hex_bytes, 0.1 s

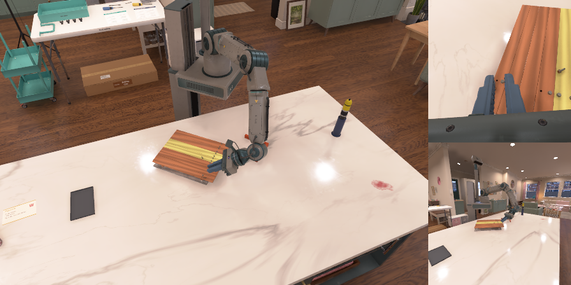R -27 953 803, -85 53 6, 7 0 100, 12. Base. Camera 1047, -1 70 71, 100 1 0

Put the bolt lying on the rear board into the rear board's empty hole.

7CB7E08677FB8207FEE2F800800800
